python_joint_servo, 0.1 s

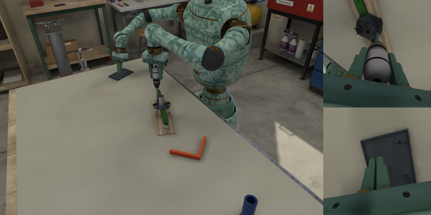R joints 78 67 -84 98 -119 69 -10, 530 -356 43, 24 17 -95, 40 -91 -6, 2. L joints 101 36 -79 106 -131 124 65, 484 147 218, 1 0 -100, 61 -79 1, 36. Torso joints 256. Base. Camera 908 1126 779, -34 -75 -57, -90 44 -5
right.servo_j([1.362, 1.161, -1.468, 1.709, -2.086, 1.205, -0.180])
right.gripper.move(0.002)
left.servo_j([1.755, 0.635, -1.386, 1.853, -2.290, 2.161, 1.128])
left.gripper.move(0.036)
torso.move(0.256)
base.move(0.000, 0.000, 0.000)

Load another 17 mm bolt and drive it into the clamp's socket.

right.servo_j([1.319, 1.145, -1.383, 1.683, -1.836, 1.176, -0.209])
right.gripper.move(0.000)
left.servo_j([1.747, 0.636, -1.389, 1.853, -2.292, 2.156, 1.129])
left.gripper.move(0.001)
